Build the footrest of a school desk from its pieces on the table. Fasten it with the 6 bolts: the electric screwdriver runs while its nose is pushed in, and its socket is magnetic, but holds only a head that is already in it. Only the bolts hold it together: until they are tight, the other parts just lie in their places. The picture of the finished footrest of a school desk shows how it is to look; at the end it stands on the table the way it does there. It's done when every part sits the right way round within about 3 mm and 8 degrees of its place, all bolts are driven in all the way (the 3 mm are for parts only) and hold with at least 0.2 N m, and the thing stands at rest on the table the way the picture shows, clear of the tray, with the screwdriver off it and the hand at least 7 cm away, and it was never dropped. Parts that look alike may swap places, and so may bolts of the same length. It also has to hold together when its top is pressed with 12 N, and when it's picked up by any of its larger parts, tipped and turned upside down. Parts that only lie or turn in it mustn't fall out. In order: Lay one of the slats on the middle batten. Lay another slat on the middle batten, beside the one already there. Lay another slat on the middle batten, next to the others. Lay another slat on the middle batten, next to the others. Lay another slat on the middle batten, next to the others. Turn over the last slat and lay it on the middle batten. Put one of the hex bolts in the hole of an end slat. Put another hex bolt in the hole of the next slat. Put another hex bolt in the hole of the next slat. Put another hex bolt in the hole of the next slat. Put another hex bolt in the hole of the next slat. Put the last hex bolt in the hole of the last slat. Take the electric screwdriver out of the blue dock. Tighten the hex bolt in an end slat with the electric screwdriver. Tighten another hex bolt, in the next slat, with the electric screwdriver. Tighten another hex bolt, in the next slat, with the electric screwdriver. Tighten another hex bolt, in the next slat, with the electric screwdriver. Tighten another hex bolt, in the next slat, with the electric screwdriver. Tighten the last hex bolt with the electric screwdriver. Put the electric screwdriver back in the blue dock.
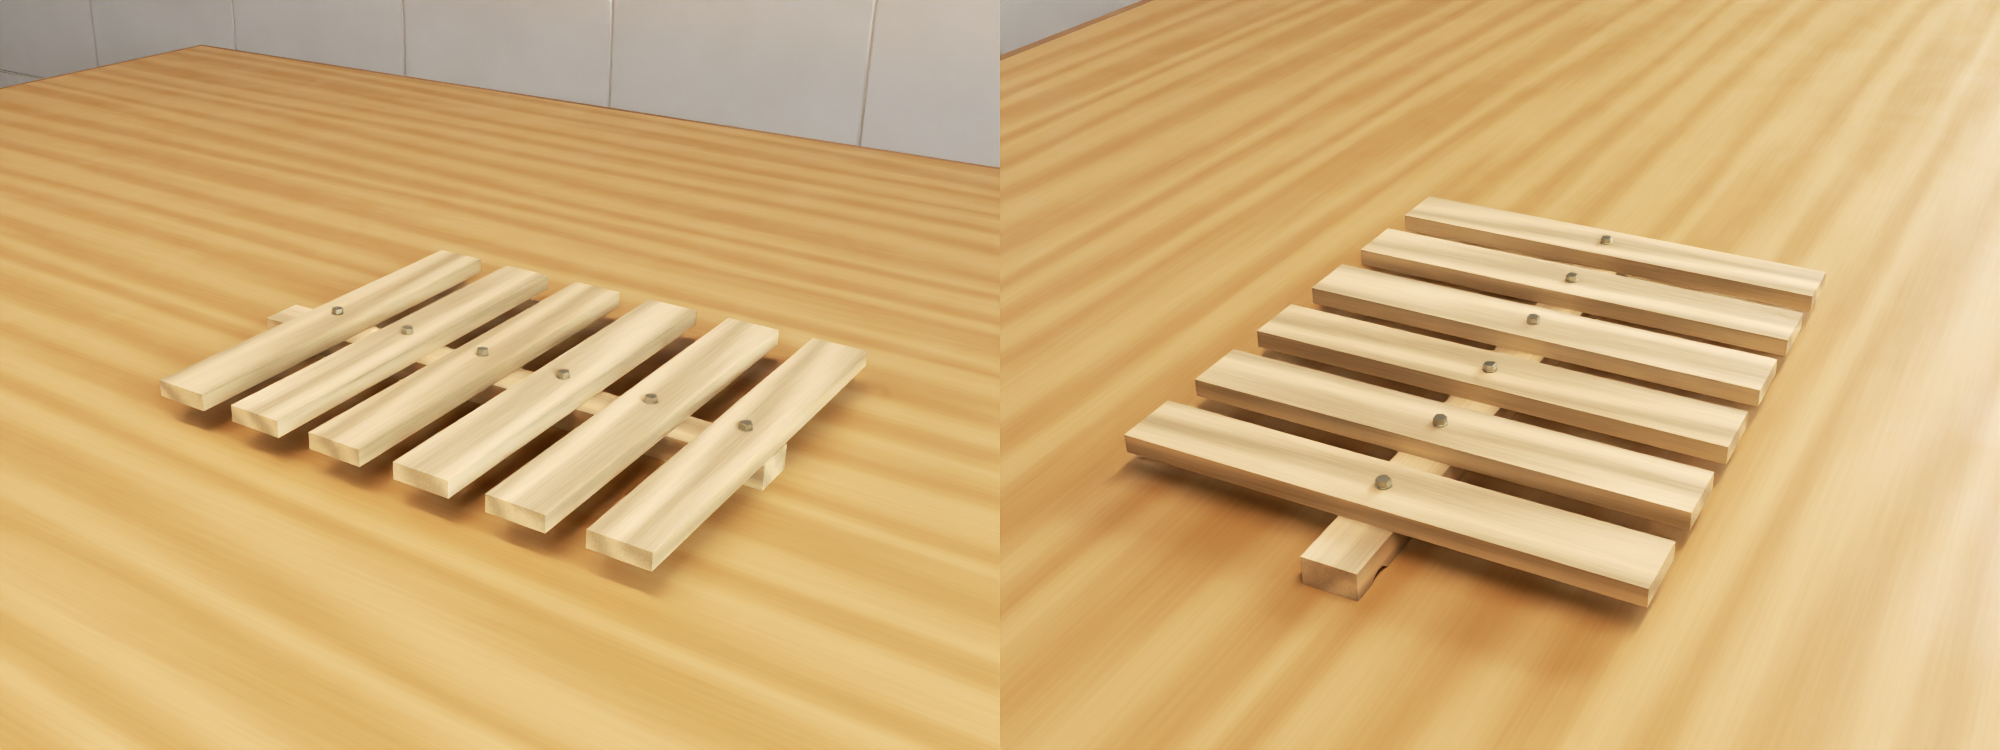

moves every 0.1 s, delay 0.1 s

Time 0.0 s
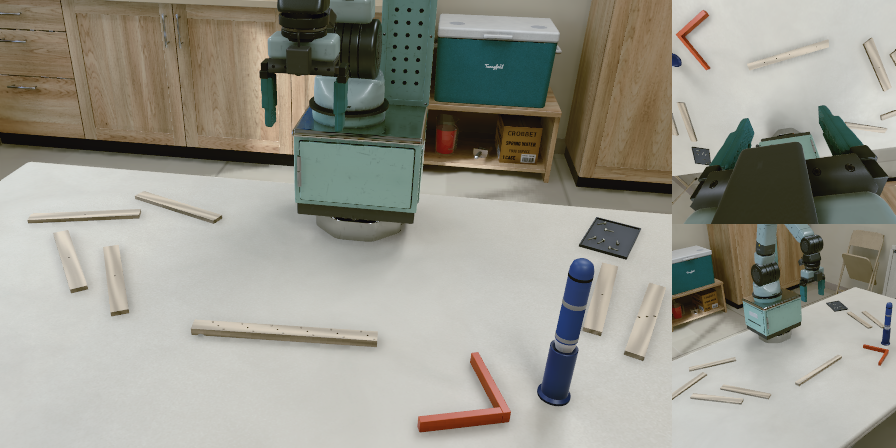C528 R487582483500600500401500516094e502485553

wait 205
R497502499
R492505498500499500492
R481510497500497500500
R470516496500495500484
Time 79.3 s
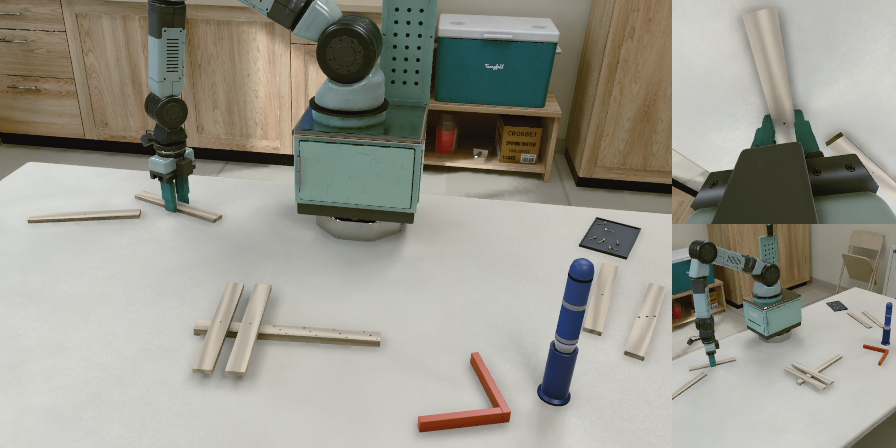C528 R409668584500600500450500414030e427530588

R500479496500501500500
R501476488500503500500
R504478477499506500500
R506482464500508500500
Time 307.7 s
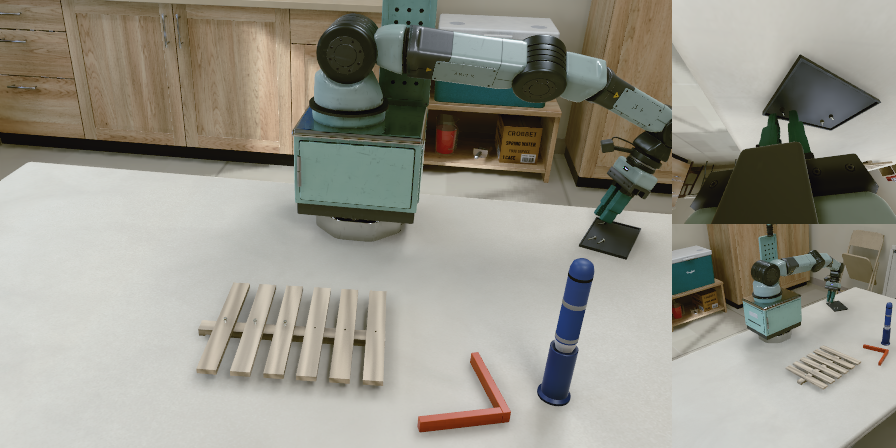C528 R647665569458591495511500401016e597580562

R500506500
R500503500
hold
R500500500
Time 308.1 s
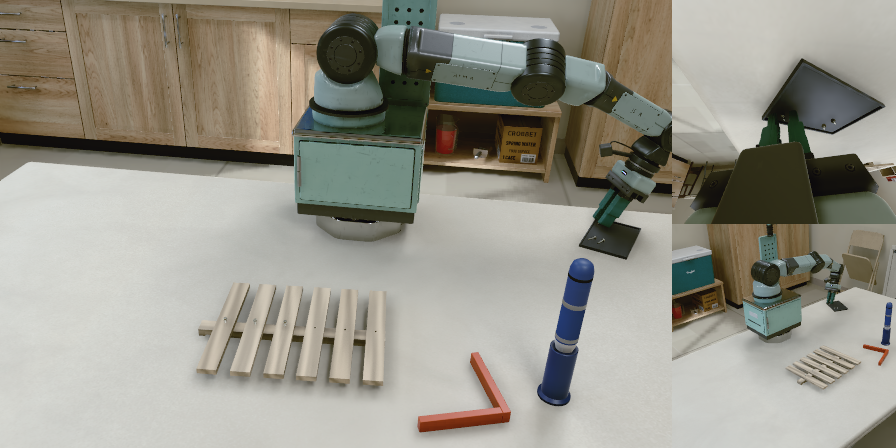C528 R646667569458591495511500401016e597582562

R500500500500500500484
R500500500
hold
hold
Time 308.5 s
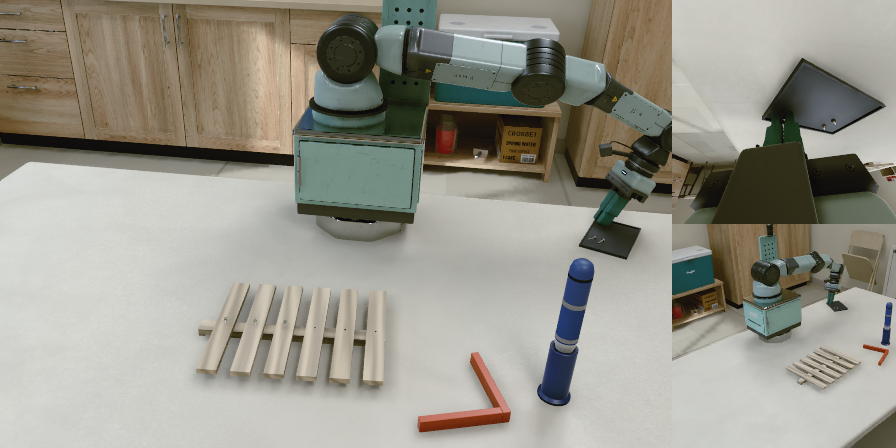C528 R646667569458591495511500401006e597582562

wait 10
R499498499
R498496499
R493492497
R484490494e497469473
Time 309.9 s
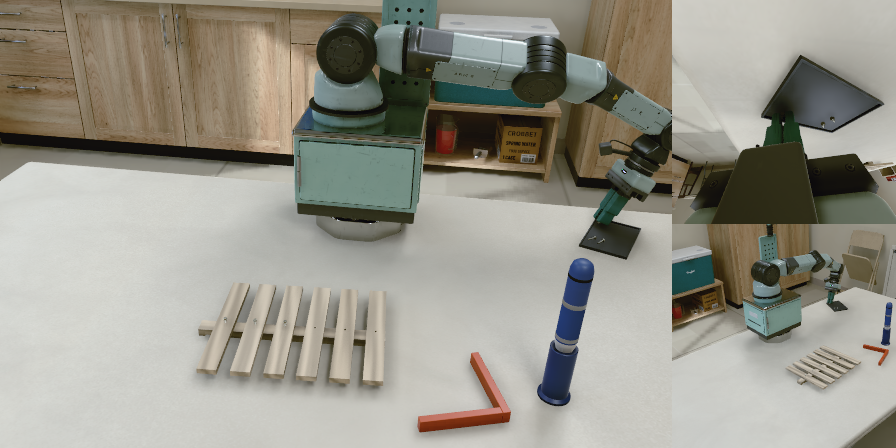C528 R645665568458591495511499401006e597579560

R473489490
R462491487
R457495484
R455501482
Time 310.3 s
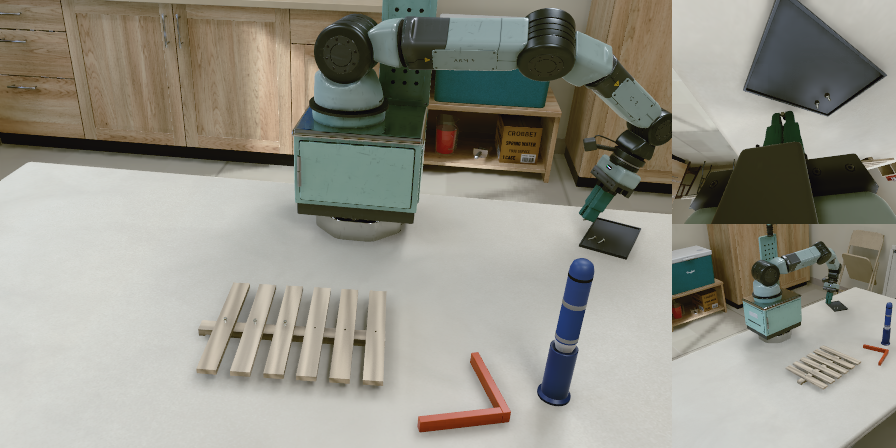C528 R634662564458591495511499401006e594566549

R462506485
R469510488
R480510493
R489509496e497502492
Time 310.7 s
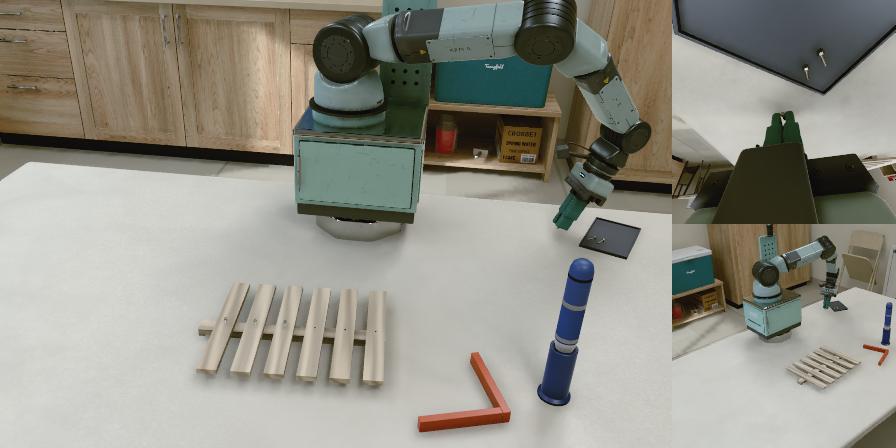C528 R618666558458591495511500401006e589556538

R496506498
R499504499
R500502500
hold
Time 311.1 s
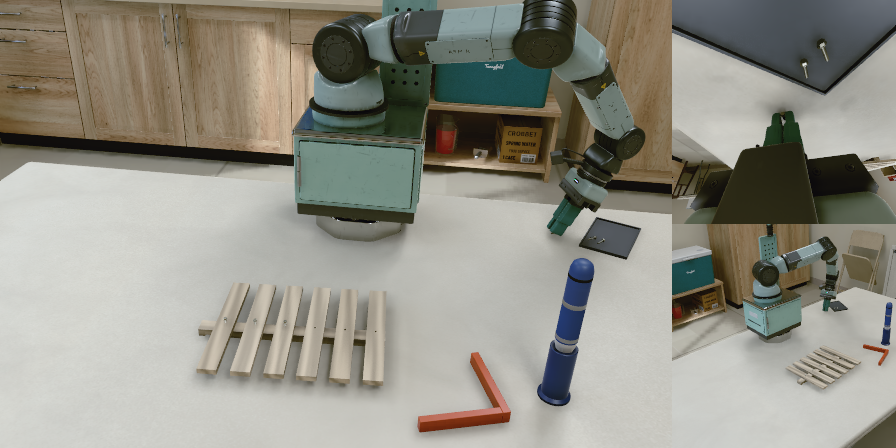C528 R617667558458591495511500401006e589557537

hold
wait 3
R500500500500500500514
R500500500500500500510
hold
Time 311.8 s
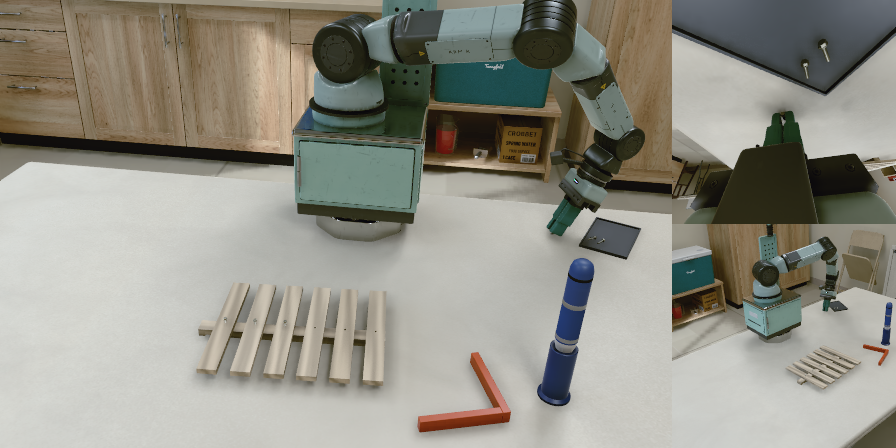C528 R617667558458591495511500401016e589557537

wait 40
R500498500
R500495500
R501490500500500501503
R501486499500500503500
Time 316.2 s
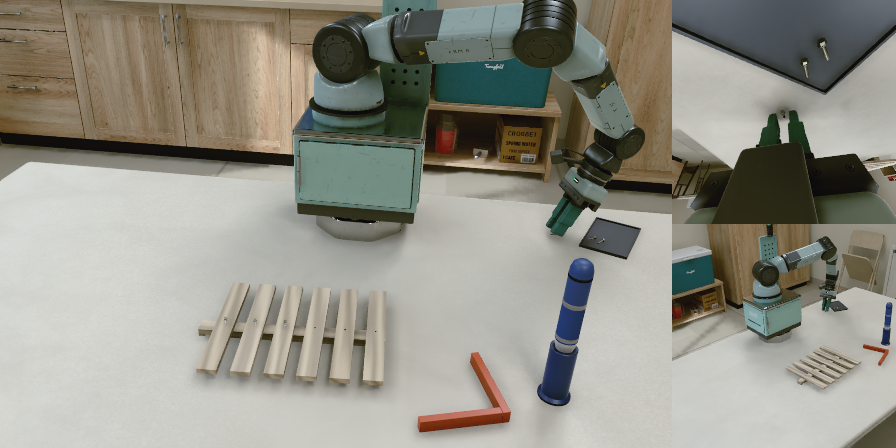C528 R617667558458591495511500401016e589557537

R502486499499500507510
R502489500498500512500
R503493501498501516507
R503496500498501518500
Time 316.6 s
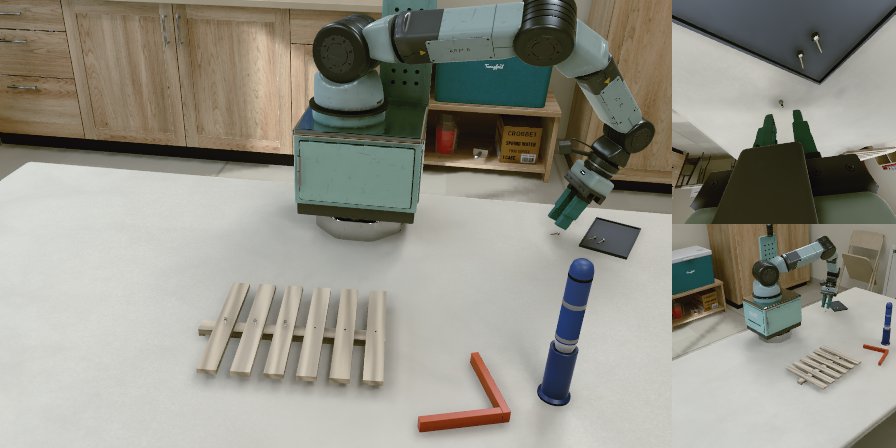C528 R618661558450586494511499401026e590558539

R503499499498501518503
R503500500498500519500
R502501500498500517500
R501504501499500514500
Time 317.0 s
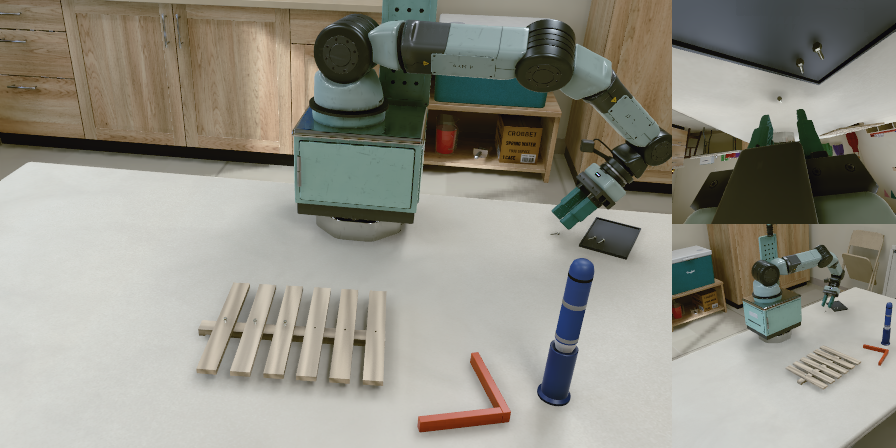C528 R619660557430571493510500400036e594573548

R501506500499500509500
R500506500499500506500
R499504500
hold
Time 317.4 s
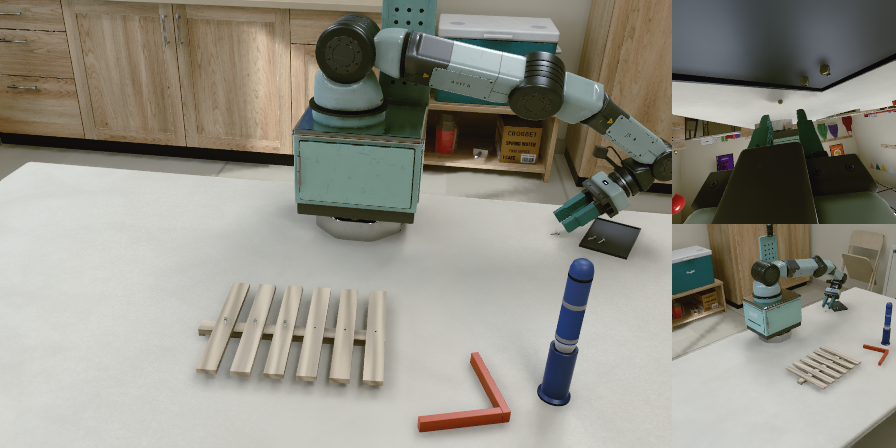C528 R620662558420560492509500400036e595588557

R500501500
hold
hold
hold
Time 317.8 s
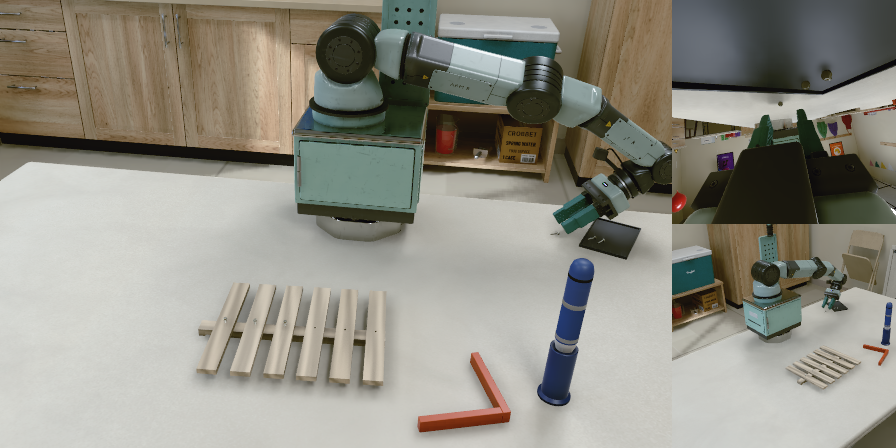C528 R620662558420559492509500400036e595590558

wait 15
R500500500500500500480
R498502500
R497504500500499500500
R496505500500498500500
R496505500500498500500
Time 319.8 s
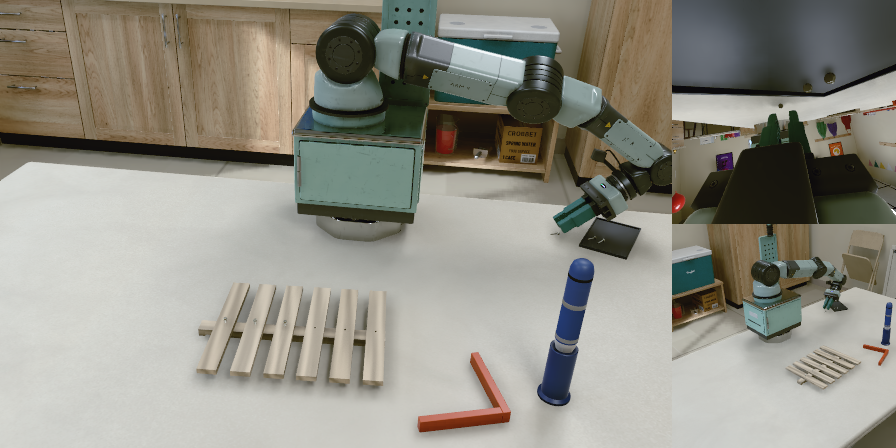C528 R619664558420559492510500401016e595589557

R496506500
R498506500
R499505501
R500503500
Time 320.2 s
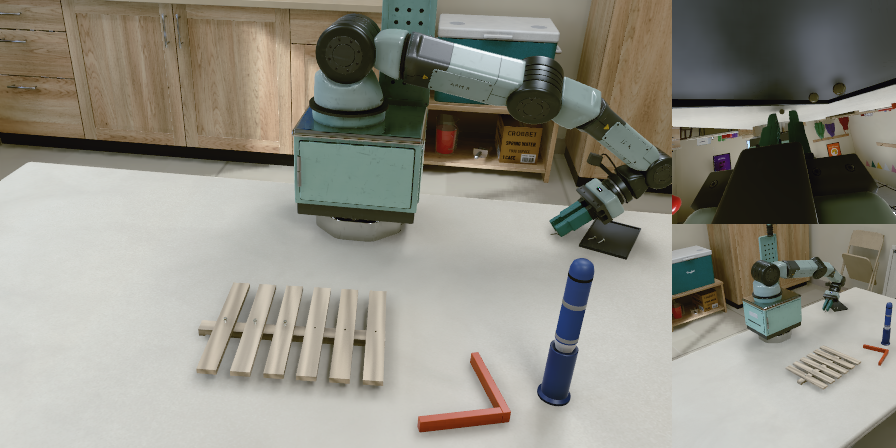C528 R618666558420559490512500401016e595589557

hold
hold
R500500500500500500484
hold
hold
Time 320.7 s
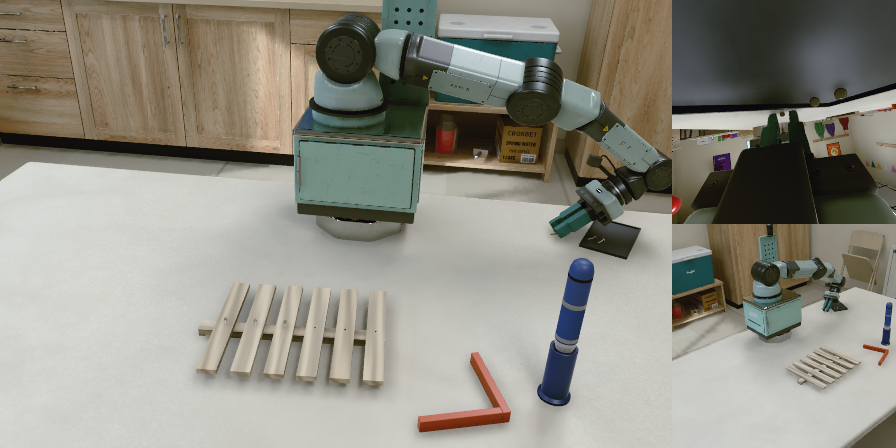C528 R618666558420559490512500401012e595590557

hold
hold
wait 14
R500496500
R500491498
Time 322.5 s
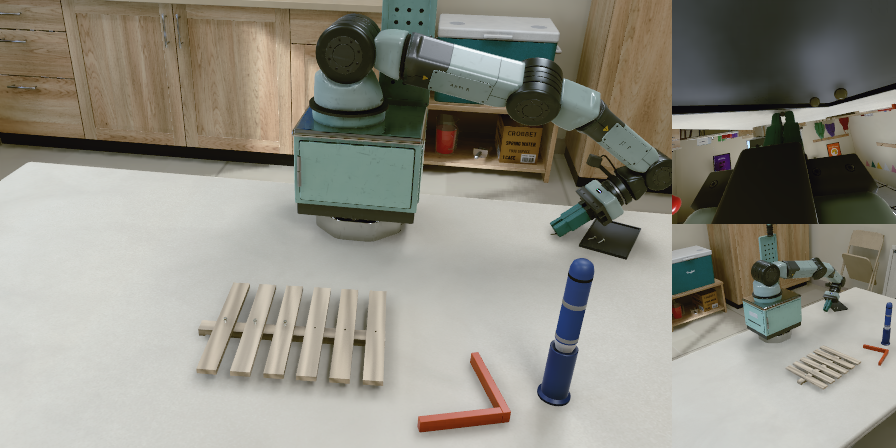C528 R618666558420559490512500401006e595590557

R497486490500500498500
R493485481501501496500
R489485468501503493500
R486487460501504492500e486459452
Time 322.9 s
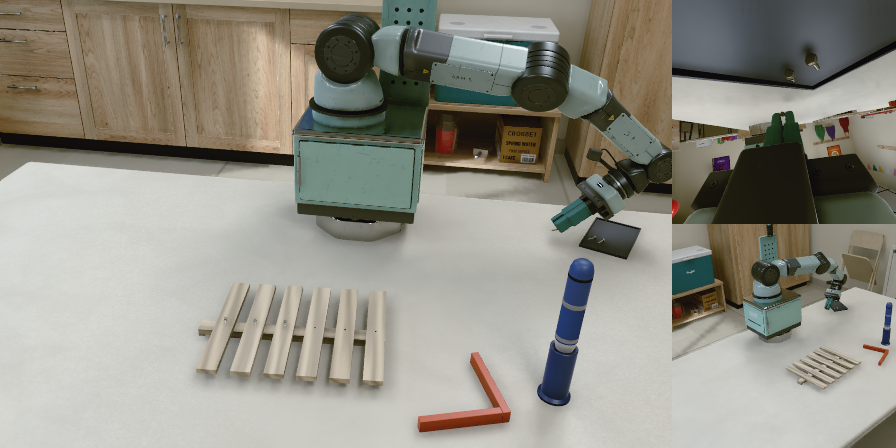C528 R616661553422562491511500401006e595581551

R482490453501505490500
R479492451501505490500
R477493449500505489500
R476494451500504489500
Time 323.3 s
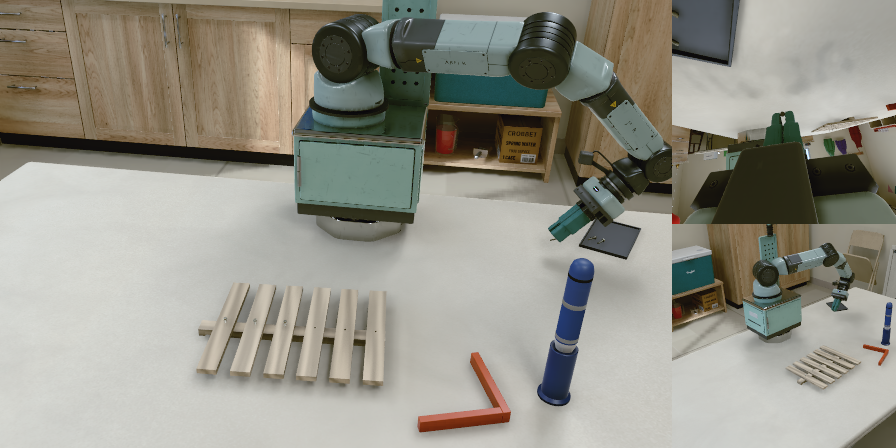C528 R608657534431572497504500400006e587565532

R473494452500504489500
R470495453500505489500
R469496457500505489500e460472465
R467496457500505489500
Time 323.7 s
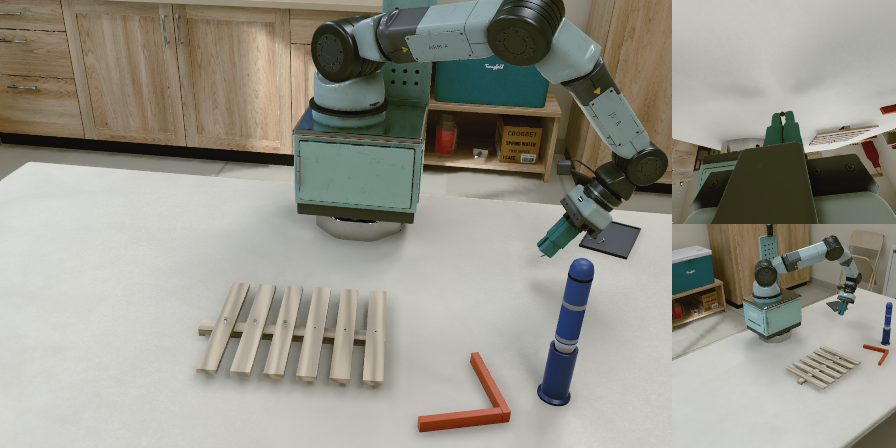C528 R597655514443582501498499400006e574551516

R465496458500505488500
R464496461500505488500
R460496462499505488500
R460496464499505488500
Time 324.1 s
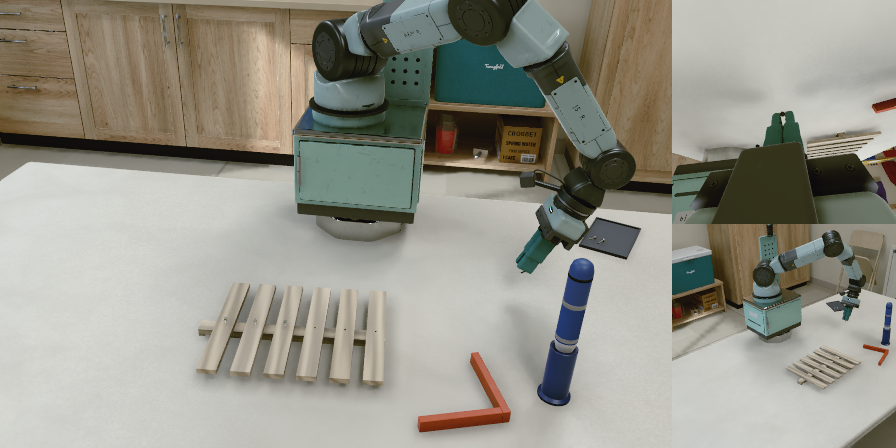C528 R582654498458591504491500400006e556540504

R458496466498505488500
R457497469498505488500
R454498473498505488500
R454498476498505489500
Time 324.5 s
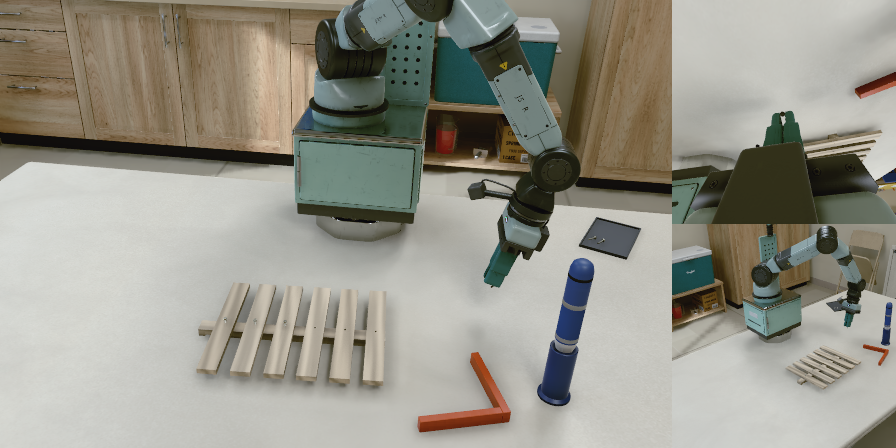C528 R565652484474597504484500401006e537531498

R451499477498505489500e446487494
R450501478498505488500
R448502480498505488500
R449502482497505489500
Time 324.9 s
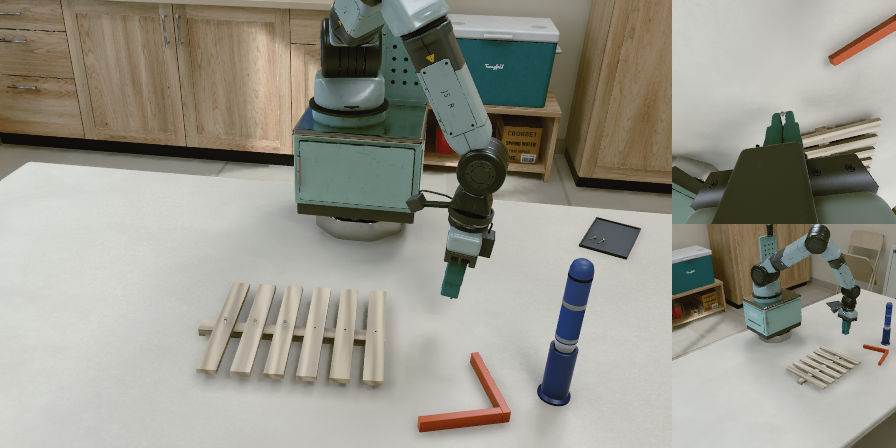C528 R544652475491600502477500403006e515525496

R450502485497504489500
R448502488497505489500
R448502491497505490500
R444503492496505490500
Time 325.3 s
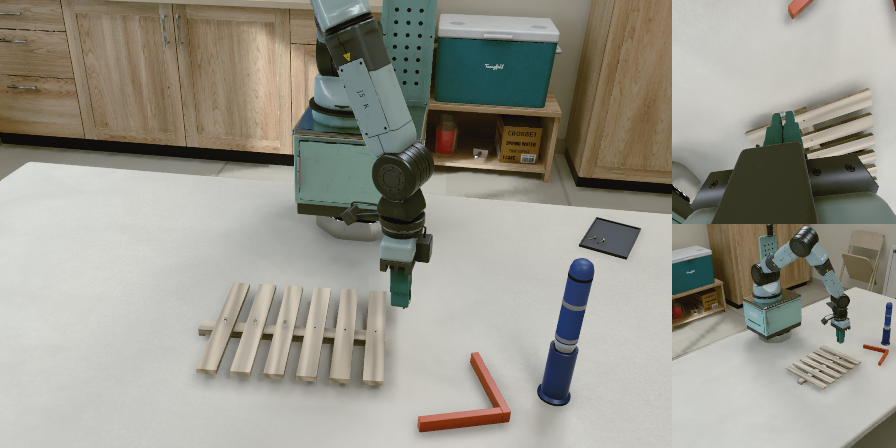C528 R521653469508600497469500405006e487524498

R444504494496504490500
R444504496497504490500
R450506497497504491500
R458508498497504493500
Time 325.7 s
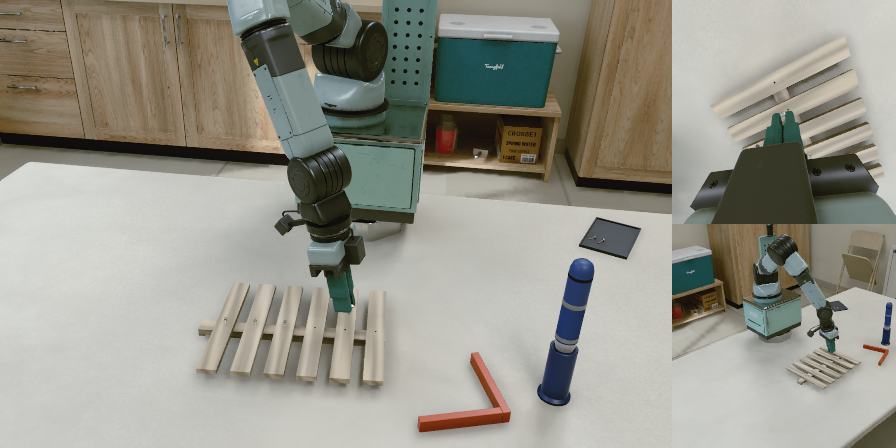C528 R501655467520598493464500407006e466527505

R470510499498503495500
R482511500499501497500
R492510500
R497507500
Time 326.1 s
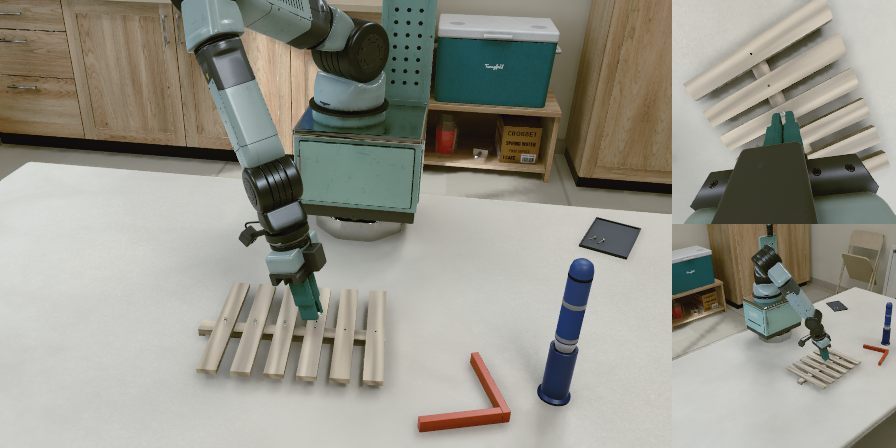C528 R490659467526596489462500408006e449536512

R500504501
hold
hold
hold
hold
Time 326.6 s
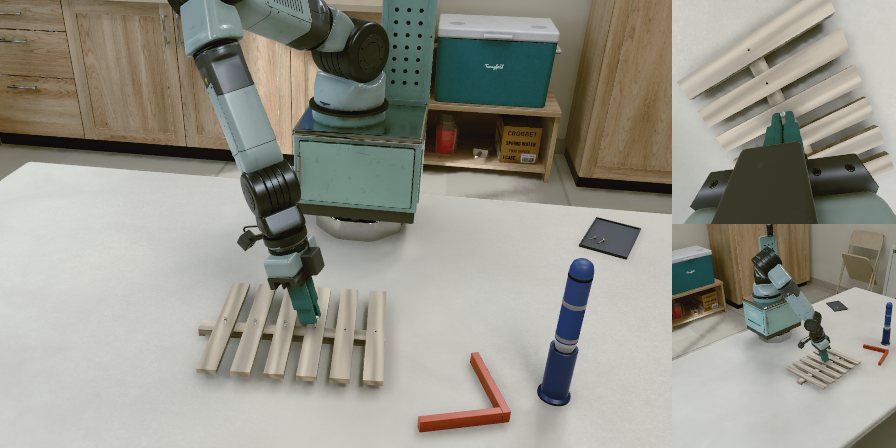C528 R490660467526596489462500408006e449536511

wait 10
R500502500
R501503500
R501504500
R500503500
R500503500
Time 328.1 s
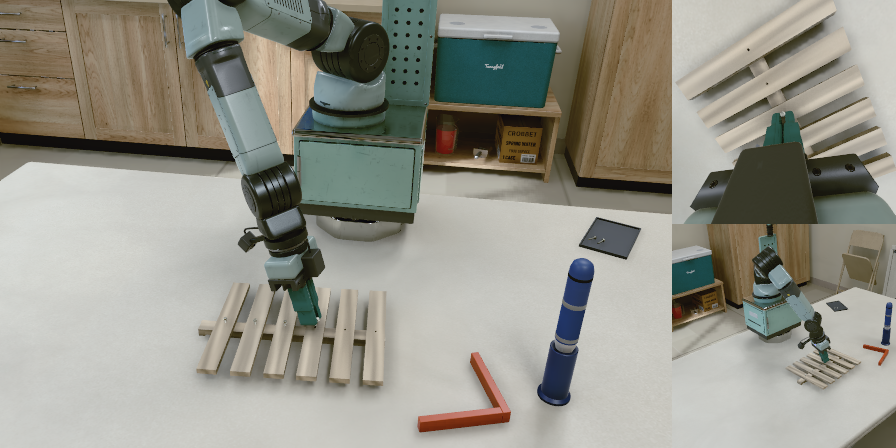C528 R490661467526596489462500408006e450537511

R500503500
hold
hold
hold
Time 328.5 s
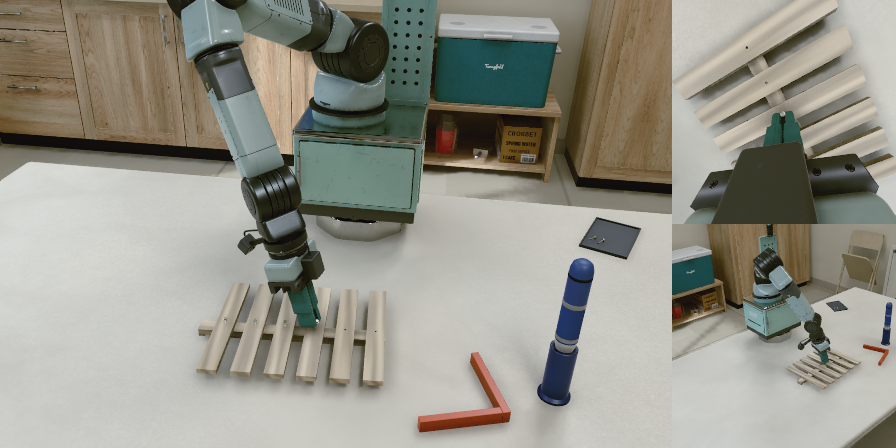C528 R490662467526596489462500408006e450537510

hold
hold
R500500500500500500521
hold
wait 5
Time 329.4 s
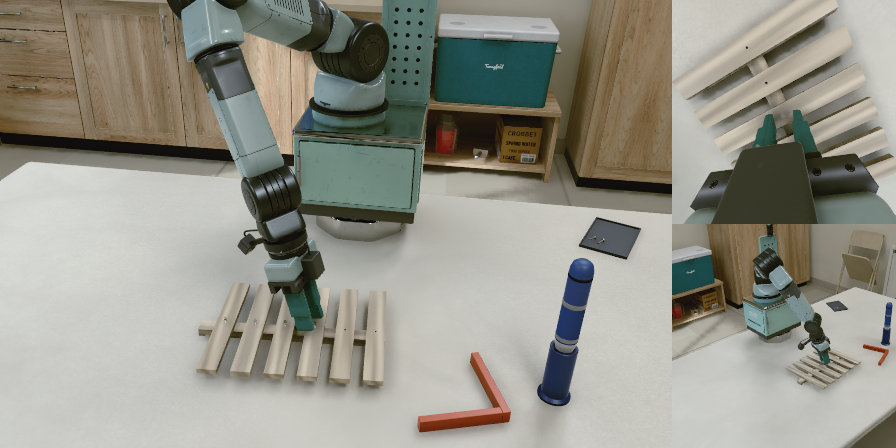C528 R490662467526596489462500408027e450537510

hold
hold
hold
hold
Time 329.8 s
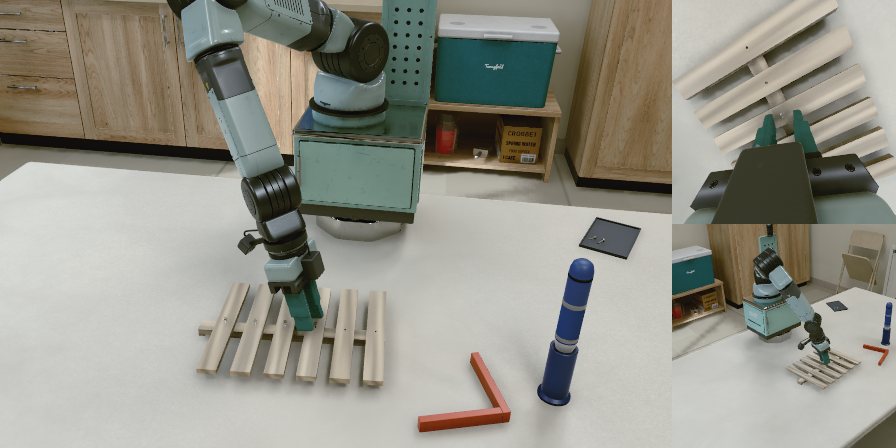C528 R490662467526596489462500408027e450537510

hold
hold
hold
hold
